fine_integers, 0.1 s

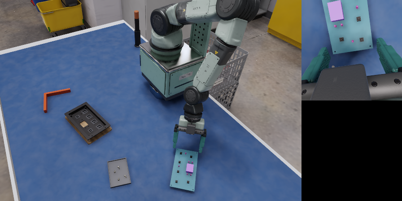R 158 380 803, 29 30 -91, 73 -68 1, 94. Camera 575 795 1602, -37 -62 -69, -86 51 0
15753,37969,80270,-26753,-11617,-5897,9400

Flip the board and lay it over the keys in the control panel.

15753,37951,80173,-26762,-11630,-5902,9400
